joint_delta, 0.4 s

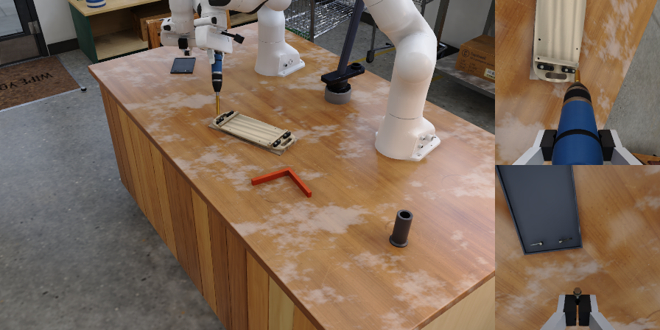R joints -19 -2 -7 163 -17 21 -58, 379 -509 104, -7 -8 -99, -75 67 0, 2. L joints 52 36 14 85 -35 83 20, 432 -170 207, 27 48 -84, 77 42 48, 36. Camera 1173 1180 917, -43 -67 -60, -84 55 -2

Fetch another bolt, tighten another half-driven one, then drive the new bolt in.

R550505563431565644870498 L422463493461636515565464
